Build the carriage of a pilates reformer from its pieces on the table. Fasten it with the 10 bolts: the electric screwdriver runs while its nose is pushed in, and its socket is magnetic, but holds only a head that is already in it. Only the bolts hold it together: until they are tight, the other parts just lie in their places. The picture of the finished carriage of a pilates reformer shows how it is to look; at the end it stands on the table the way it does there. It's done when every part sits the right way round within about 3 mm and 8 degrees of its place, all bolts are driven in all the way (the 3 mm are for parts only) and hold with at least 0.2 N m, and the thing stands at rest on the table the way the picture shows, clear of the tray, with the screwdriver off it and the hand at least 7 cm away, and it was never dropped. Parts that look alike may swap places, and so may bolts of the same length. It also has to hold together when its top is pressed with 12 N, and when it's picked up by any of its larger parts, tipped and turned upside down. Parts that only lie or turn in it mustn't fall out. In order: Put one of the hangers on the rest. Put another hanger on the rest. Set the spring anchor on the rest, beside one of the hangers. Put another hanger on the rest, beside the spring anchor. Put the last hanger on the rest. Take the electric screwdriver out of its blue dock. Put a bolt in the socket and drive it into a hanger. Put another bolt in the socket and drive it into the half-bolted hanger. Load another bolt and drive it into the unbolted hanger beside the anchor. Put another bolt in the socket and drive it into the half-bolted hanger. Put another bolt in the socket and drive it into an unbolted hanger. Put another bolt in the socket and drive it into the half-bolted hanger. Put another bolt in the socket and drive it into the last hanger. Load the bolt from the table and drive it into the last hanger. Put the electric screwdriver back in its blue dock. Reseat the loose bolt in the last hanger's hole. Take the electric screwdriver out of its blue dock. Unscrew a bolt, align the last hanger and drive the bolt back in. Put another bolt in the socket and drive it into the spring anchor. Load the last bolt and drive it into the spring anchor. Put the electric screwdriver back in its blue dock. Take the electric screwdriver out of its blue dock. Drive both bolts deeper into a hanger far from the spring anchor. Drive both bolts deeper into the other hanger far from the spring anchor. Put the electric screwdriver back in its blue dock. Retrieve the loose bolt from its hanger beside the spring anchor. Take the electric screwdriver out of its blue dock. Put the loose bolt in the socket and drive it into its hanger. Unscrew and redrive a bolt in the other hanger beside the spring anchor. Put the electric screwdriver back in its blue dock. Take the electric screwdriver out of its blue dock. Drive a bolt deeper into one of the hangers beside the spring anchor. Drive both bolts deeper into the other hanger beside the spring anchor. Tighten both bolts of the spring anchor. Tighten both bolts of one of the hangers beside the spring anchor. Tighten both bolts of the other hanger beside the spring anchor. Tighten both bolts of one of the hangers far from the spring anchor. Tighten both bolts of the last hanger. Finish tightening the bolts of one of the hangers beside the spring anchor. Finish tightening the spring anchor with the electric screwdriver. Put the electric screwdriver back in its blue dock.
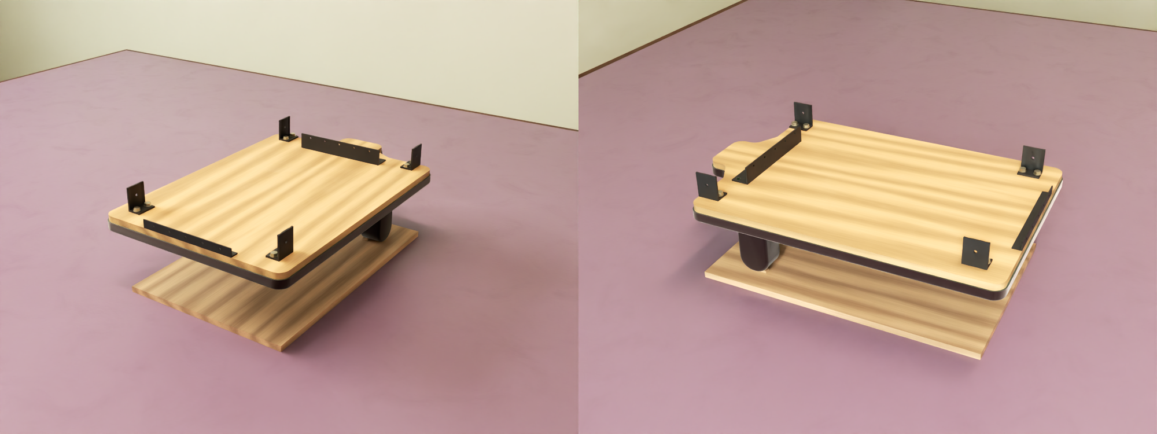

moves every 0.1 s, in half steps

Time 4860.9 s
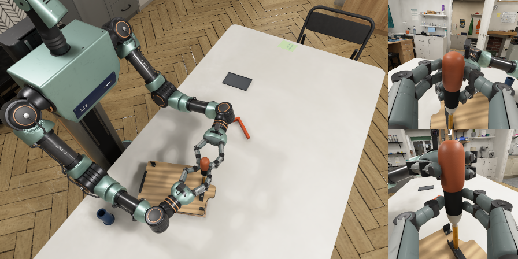C556 R499720351567503575575502433023t500481645i512520647m488520646e392724349 L501707354464500407407498536028t500522645i512478646m488478646e455721449

R498502501 L498504501
R498502501i500471486
R497502502m500472487 L497502502
R497502502 L497502502
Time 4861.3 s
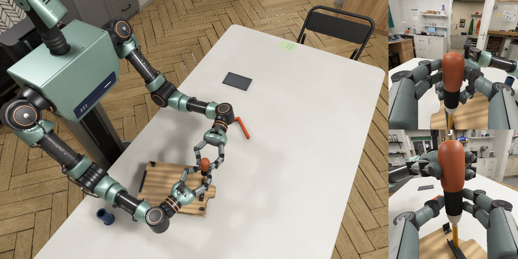C556 R499721351566503575575502433023t500481645i512520647m488520646e392724349 L501708354464500407407498536028t500522645i512478646m488478646e454721449

R497502502
R498502501i500471487 L498502501
R498506501 L498506501
R498510501 L498510501
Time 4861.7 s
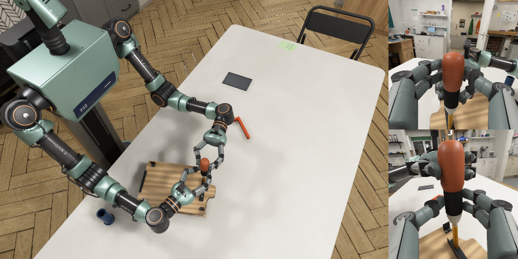C556 R498722351566502575575501434023t500480645i512520647m488520646e392723349 L501709354464500407407498536028t500522645i512477646m488477646e454721449

R497512502 L498512501
R497510502500500500500
hold
R498500501 L498498501t500467482i500526490
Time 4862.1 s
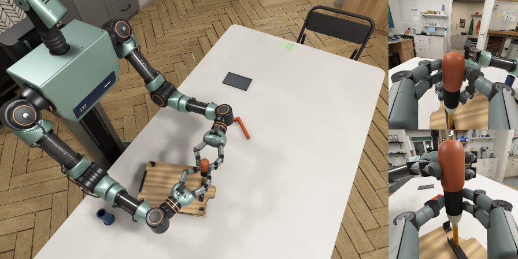C556 R498723351566502575575501434023t500481645i512520647m488520646e392724349 L500710354465500407407498535028t500522645i512478646m488478646e454721450

R500494503 L498494501
R498492501 L498492501
R498492501 L497492500t500467483
hold
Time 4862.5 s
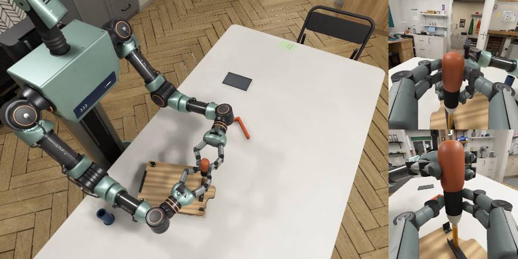C556 R498722351566502575575502434023t500480645i512520647m488520646e392724349 L501710354464500407407498536027t500522645i512477646m488477646e454721450

hold
Li500527489
R498496501
hold
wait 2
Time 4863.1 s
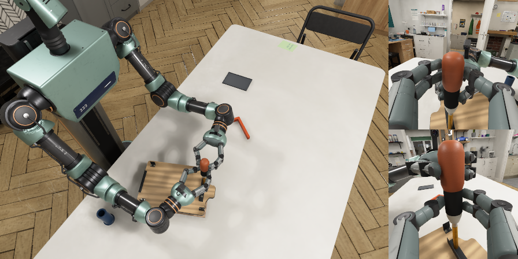C556 R498722351566502575575501434023t500480645i512520647m488520646e392724349 L500709353464500407407498536027t500522645i512477646m488477646e454721449

hold
Rt500527487i500475489m500476490 L498498501
R500498503500494500500t500512496i500489497m500490497 L498498501500494500500m500527489
R500498503500488500500t500499500i500501500m500501500 L497496502500488500500
R500496503500488500500t500498500i500502500m500502500 L497496502500490500500
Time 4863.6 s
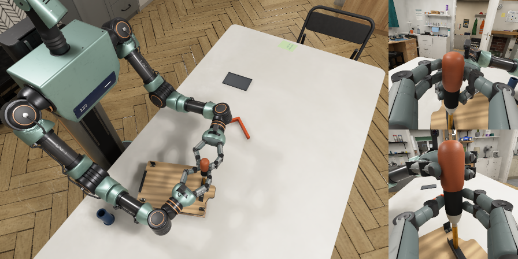C556 R498722351563502578578501437026t500479645i512521647m488521646e394722348 L500709354469500405405498531027t500522645i512477646m488477646e452723450

Rt500497500i500503500m500503500
R497496502t500497500i500503500m500503500 L498494501
R497496502t500491500i500508500m500508500
R497496502t500493500m500506500 L497492502
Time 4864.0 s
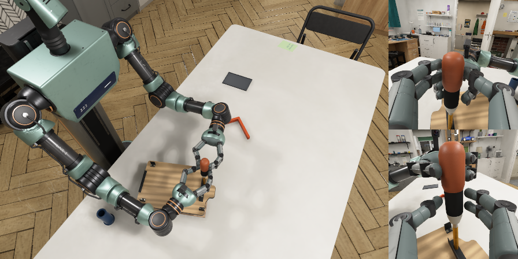C556 R498721351561502579579501438037t500472645i512527647m488527646e395721347 L500709354470500405405498530027t500522645i512477646m488477646e451724450

Rm500505500
R497494502t500498500
R498494501 L500490503
R498492501 L500490503
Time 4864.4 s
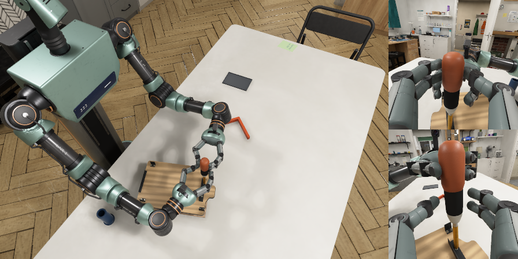C556 R498721351562502579579501438044t500469645i512530647m488530646e394721347 L501708354470500405405498530027t500522645i512477646m488477646e451723450

L500492503
R498492501500504500500 L498492501500502500500
R497492500500506500500 L498492501500506500500
R496492501500508500500 L498492501500508500500
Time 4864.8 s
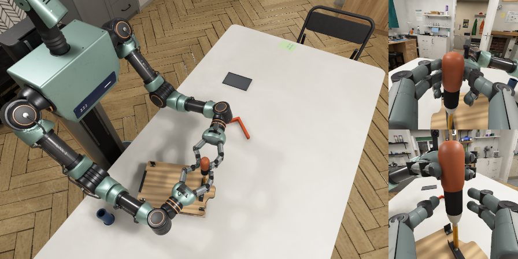C556 R498720351564502577577502436044t500469645i512530647m488530646e394722347 L501707354467500406406498533027t500522645i512477646m488477646e453723450

R497492502500508500500 L497492502500508500500
R497492502500506500500
hold
hold
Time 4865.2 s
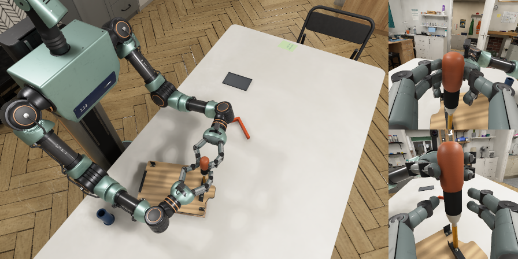C556 R498719351566502575575502434044t500469645i512530647m488530646e392723349 L501706354465500406406498535027t500522645i512477646m488477646e454721449

L498496501t500468483
hold
hold
hold
hold
hold
hold
hold
hold
hold
hold
hold
hold
hold
hold
hold
hold
hold
hold
hold
hold
hold
hold
hold
hold
hold
hold
hold
hold
hold
hold
Lt500468484
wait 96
Rt500494500i500506500m500506500
R493494498 L498494501
R490488493 L498488501
R484480485 L498480501
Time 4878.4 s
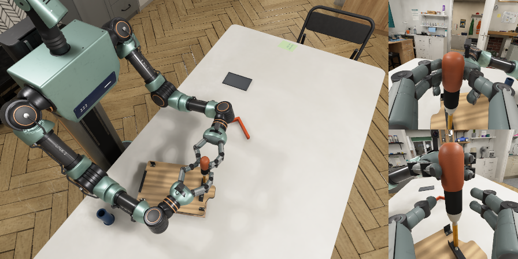C556 R498718350566502575575502434054t500464645i512535647m488535646e391724348 L501706354465500406406498535027t500522645i512477646m488477646e454721449

R480476480 L498474501
R475472476 L498468501
R473468473 L498466501
R474470475 L497470500
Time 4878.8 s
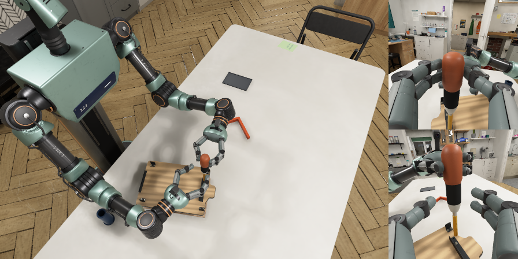C556 R493713345566503575575502434055t500463645i512536647m488535646e388723344 L501701354465500406406498535027t500522645i512477646m488477646e455720449

R477474479 L497474500
R483482487 L498480501
R490488493
R494494499 L497494502
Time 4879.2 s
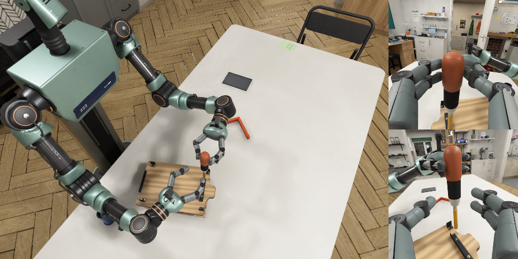C556 R490709342566503575575502434055t500463645i512536647m488536646e386723341 L501697353465500406406498535027t500522645i512477646m488477646e456719448

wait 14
Li500528489
hold
hold
hold
L498496504500502500500
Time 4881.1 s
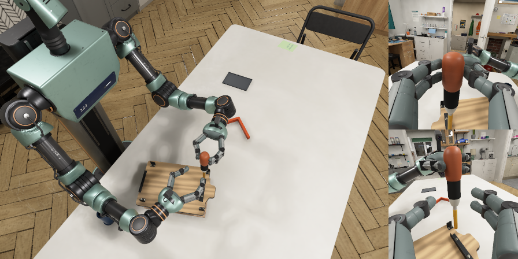C556 R490709342566502575575502434055t500463645i512536647m488536646e386723341 L501697353465500406406498535027t500522645i512477646m488477646e456720448

L492496509500504500500
L485494516498506501500
L470492530498512501500m500528488
L456488545498518501500
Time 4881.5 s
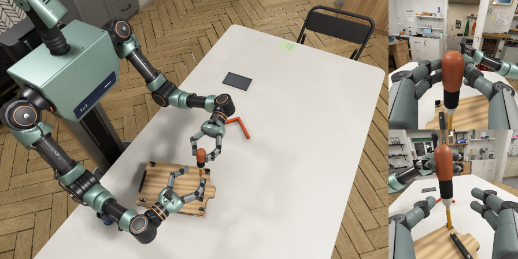C556 R490709342566502575575502434055t500463645i512536647m488536646e386723341 L497696357459499409409497541027t500522645i512477646m488477646e456720449

L443486557498524501500
L434488566498528501500
L433490567497530500500
L431494571499530498500
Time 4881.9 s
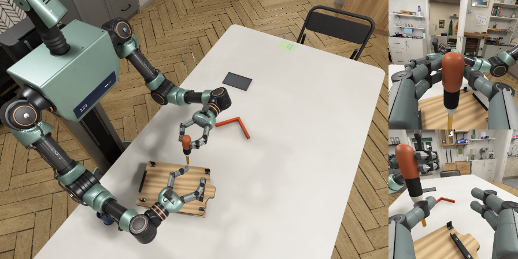C556 R490709342566502575575502434055t500463645i512536647m488536646e386723341 L484694370443498418418497557027t500522645i512477646m488477646e453724455

L430496574499530498500
L430496574500530497500
L439498565502526496500
L450498557502524496500
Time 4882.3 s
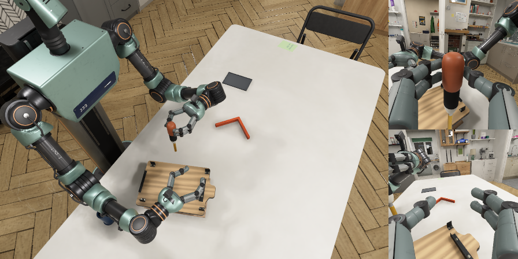C556 R490709342566502575575502434055t500463645i512536647m488536646e386723341 L470694385428501430430498572027t500522645i512477646m488477646e450728462

L464498542500518497500
L476498525500512497500
L488498511
hold
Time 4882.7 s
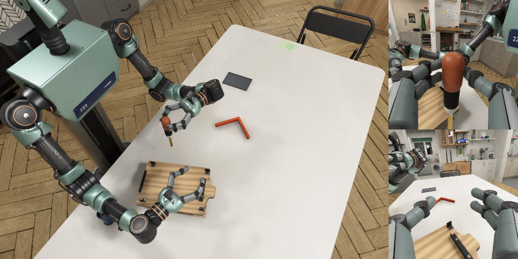C556 R490709342566502575575502434055t500463645i512536647m488536646e386723341 L466695389424502435435499576027t500522645i512477646m488477646e449729464

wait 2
L497498502
B500499500
B498493500
B496483500
B493471500
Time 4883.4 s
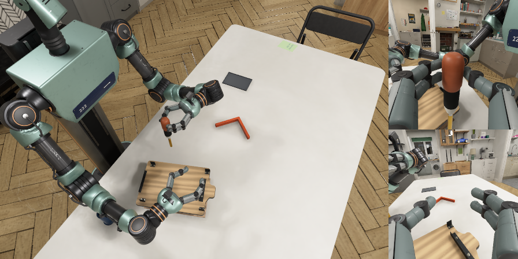C556 R489709341566503575575502434055t500463645i512536647m488536646e384723339 L465695388424501435435499576027t500522645i512477646m488477646e447729462

B490460500
B487450499
B485443499
B484438499
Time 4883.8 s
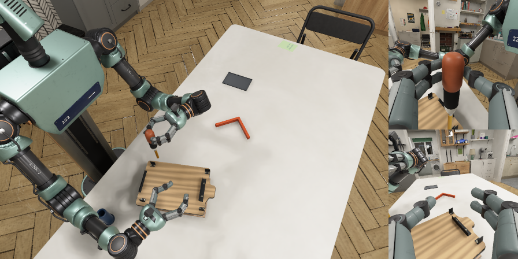C556 R474709325566502575575502434055t500463645i512536647m488536646e370723324 L450695373424502436436499576027t500522645i512477646m488477646e433729447

B483434500
B483431499
L496496498 B483433499
B484435499
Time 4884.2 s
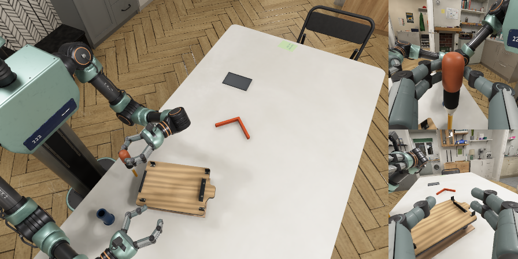C556 R453709305567502575575502433055t500463645i512536647m488536646e349723304 L430695353423502436436499577027t500522645i512477646m488477646e413729427

B485439500
B486445500
B488454499
B491463499
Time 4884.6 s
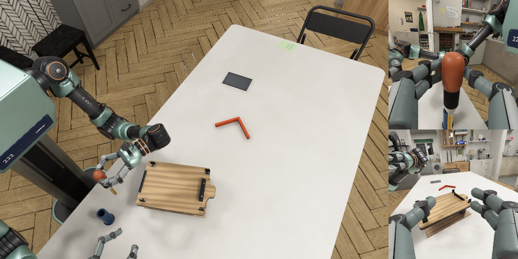C556 R436709287567502575575502433055t500463645i512536647m488536646e333723287 L413695335423502436436499577027t500522645i512477646m488477646e397729410

B494474500
B496485500
hold
Li500528488
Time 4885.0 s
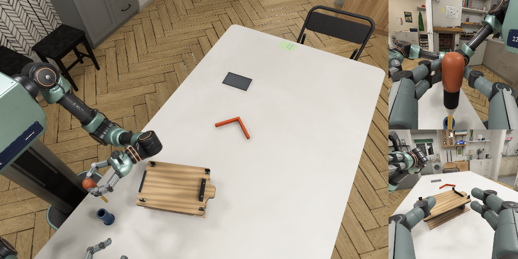C556 R431709282567502574574502433055t500463645i512536647m488536646e327723282 L407695330423502436436499577027t500522645i512477646m488477646e391729405

hold
hold
Lt500469485
hold
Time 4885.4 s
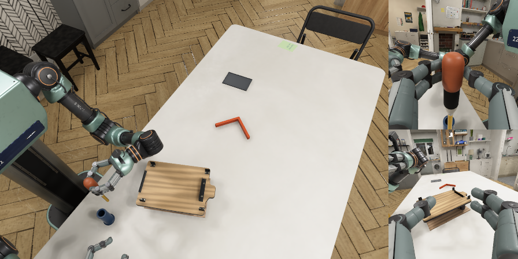C556 R431709282567502574574502433055t500463645i512536647m488536646e327723282 L408695330423502436436499577027t500522645i512477646m488477646e391729405

hold
hold
hold
hold
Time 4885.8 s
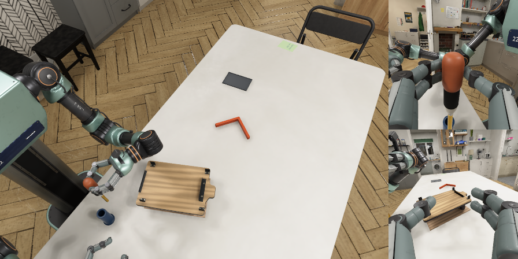C556 R431709282567502574574502433055t500463645i512536647m488536646e327723282 L408695330423502436436499577027t500522645i512477646m488477646e391729405

hold
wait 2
L497502502500494500500
L495508504500486500500
L491514504501476502500
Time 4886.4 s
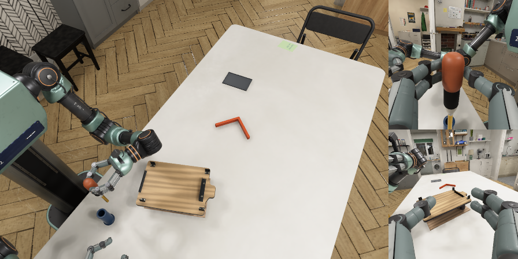C556 R431709282567502574574502433055t500463645i512536647m488536646e327723282 L408696330426502433433499574027t500522645i512477646m488477646e390730407

L485518503501466502500
L480518507501460502500
L478516511500456500500
L481510514499460498500
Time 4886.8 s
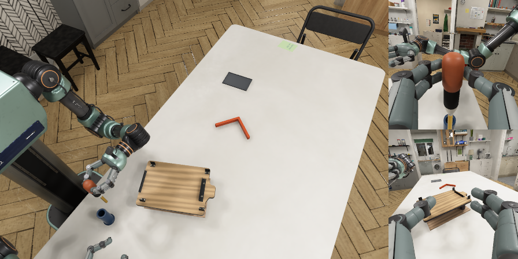C556 R431709282567502575575502433055t500463645i512536647m488536646e327723282 L405700331447502415415498553027t500522645i512478646m488477646e378735420

L481506514499466498500
L486500511499476498500
L489498508499484498500
hold
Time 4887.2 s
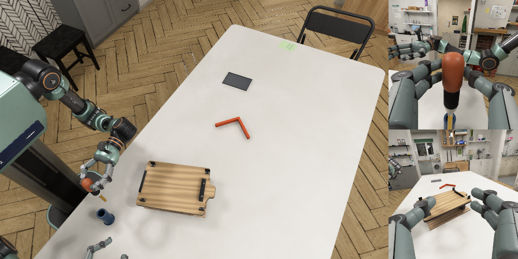C556 R431709282567502574574502433055t500463645i512536647m488536646e327723282 L403700333464502407407499536027t500522645i512478646m488477646e368737430

hold
hold
hold
hold
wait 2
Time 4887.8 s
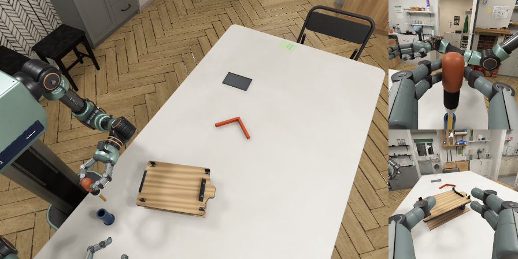C556 R431709282567502574574502433055t500463645i512536647m488536646e327723282 L403701333464502407407499536027t500522645i512478646m488477646e368737431

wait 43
L496498498
L493498490
L489500478
L485502466497500500500
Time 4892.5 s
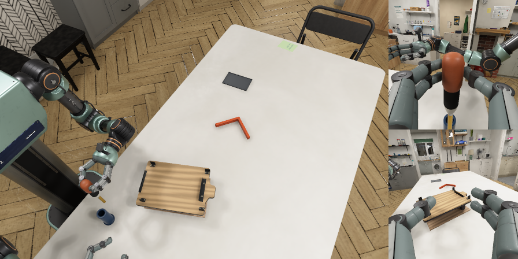C556 R431709283567502574574502433055t500463645i512536647m488536646e327723282 L402701331464502407407499536027t500522645i512478646m488477646e365737426

L483508463
L484516465
L488528477
L493540488
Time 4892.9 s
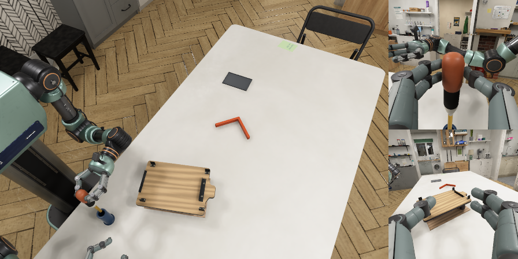C556 R431709282567502574574502433055t500463645i512536647m488536646e327723282 L399705324464501407407500536027t500522645i512478646m488477646e357738414

L497552500
L498558504
L500560503
L500558500
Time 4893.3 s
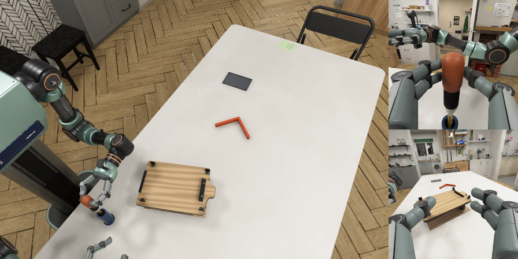C556 R431709282567502574574502433055t500463645i512536647m488536646e327723282 L399716323464501407407500536027t500522645i512478646m488478646e353738416

L500548500
L498534501
L497522502
L497512502
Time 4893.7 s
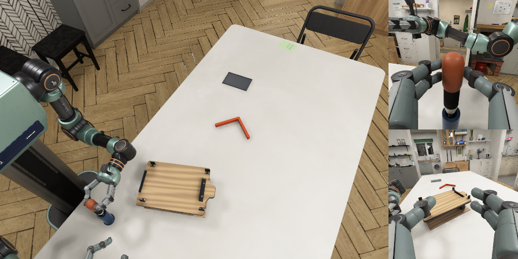C556 R431709282567502574574502433055t500463645i512536647m488536646e327723282 L399725323464501407407500536027t500522645i512478646m488478646e352738417

L500504503
hold
hold
hold
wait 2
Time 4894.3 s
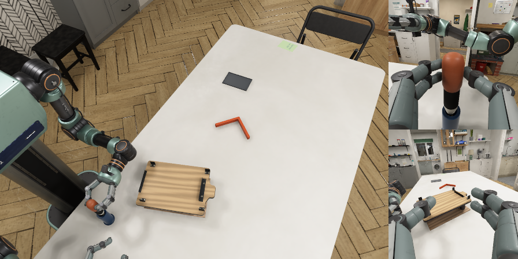C556 R431709282567502574574502433055t500463645i512536647m488536646e327723282 L399726323464501407407500536027t500522645i512478646m488478646e352738418

L497502500
L496508501
L497510502
L498508501
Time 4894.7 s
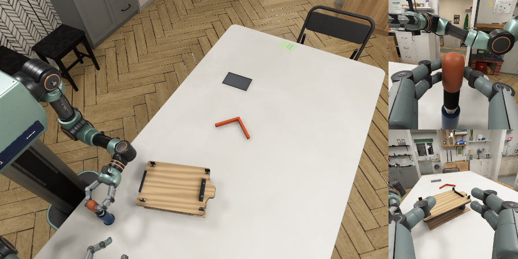C556 R431709282567502574574502433055t500463645i512536647m488536646e327723282 L399727323464501407407500536027t500522645i512478646m488478646e351738418

L500508503
L500506503
L500506503
L500504503
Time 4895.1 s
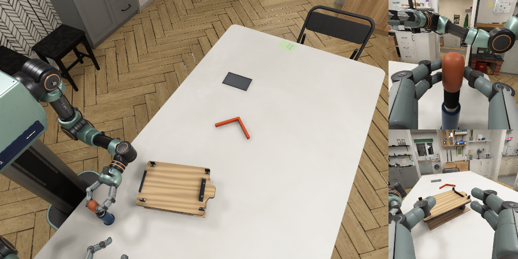C556 R431709282567502574574502433055t500463645i512536647m488536646e327723282 L399729323464501407407500536027t500522645i512478646m488478646e351738418

L500504503
L498498501
hold
hold
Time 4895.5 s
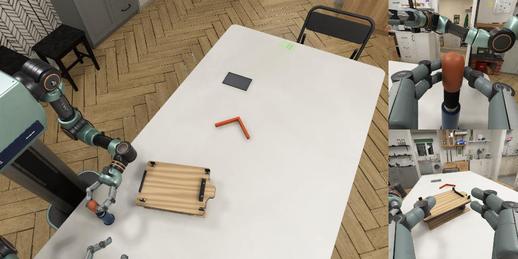C556 R431709282567502574574502433055t500463645i512536647m488536646e327723282 L399729323464501407407500536027t500522645i512478646m488478646e351738418

hold
L500498503
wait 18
Lt500477491i500520493m500520493
Lt500493498i500506499m500506499
